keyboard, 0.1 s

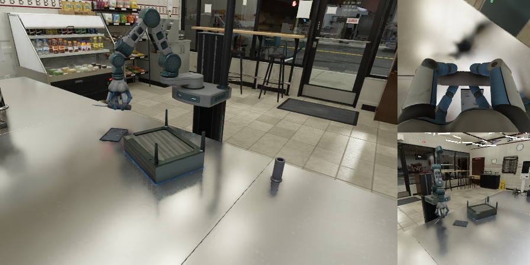R -429 505 1427, 0 100 0, 63 0 -77, 44, tips 0 -32 156, 31 0 156, 0 31 156, -31 0 156. Base. Camera 1358, 2 41 91, 100 -5 0

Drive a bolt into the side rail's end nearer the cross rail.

> d5 r7 s9 k2 e2 x15
